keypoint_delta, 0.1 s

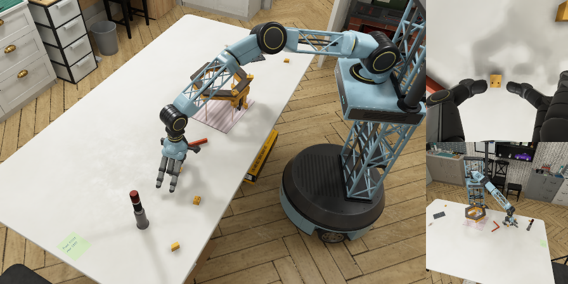R -149 1128 897, -2 100 -5, -34 -5 -94, 36, tips 0 -31 158, 30 124 157, 0 28 160, -30 123 159. Base. Camera 1154, 0 73 68, 100 0 0

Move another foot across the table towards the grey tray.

R500510500501500504498500495t500500500i500500501m500499500r500502498
